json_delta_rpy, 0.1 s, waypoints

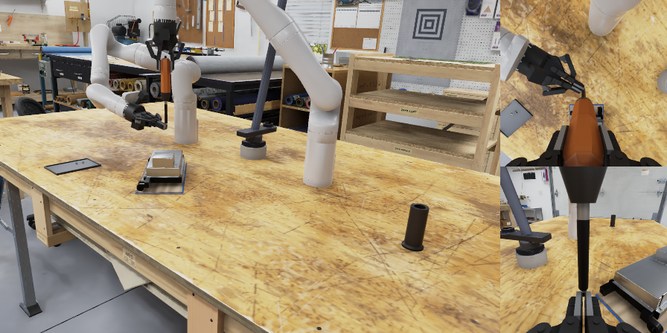R 256 -234 874, -26 94 -24, 96 27 1, 2. L 247 -209 1091, 1 -1 -100, -75 67 -1, 32. Camera 1137 976 1203, -72 -62 -31, -67 74 5

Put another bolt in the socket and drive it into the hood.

{"right": {"position": {"x": -0.5, "y": 0.5, "z": 1.5}, "rotation": {"roll": 2.5, "pitch": 0.9, "yaw": 0.0}, "grip": 0.00}, "left": {"position": {"x": 0.0, "y": 0.0, "z": -6.0}, "rotation": {"roll": -0.1, "pitch": 0.3, "yaw": 0.2}, "grip": 0.00}}
